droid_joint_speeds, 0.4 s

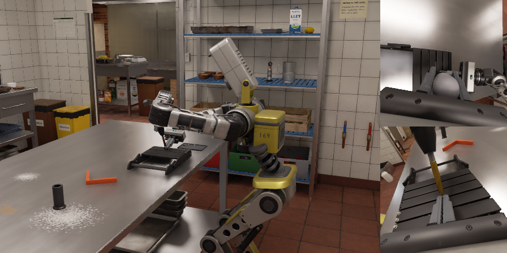R joints 73 43 -87 94 -48 40 -66, 471 -16 55, 4 89 -46, 100 -4 0, 2. L joints 108 40 -94 109 -90 60 -111, 483 47 180, 41 -42 -81, -16 -91 39, 34. Torso joints 262. Base. Camera -442 1716 653, 40 -89 -24, -91 -41 -1

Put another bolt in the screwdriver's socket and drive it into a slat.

[0.00, 0.00, 0.00, 0.00, 0.00, 0.00, 0.00, 1.00, -0.03, -0.02, -0.02, 0.00, -0.04, -0.03, 0.03, 0.78, 0.000, 0.000, 0.000, 0.000]
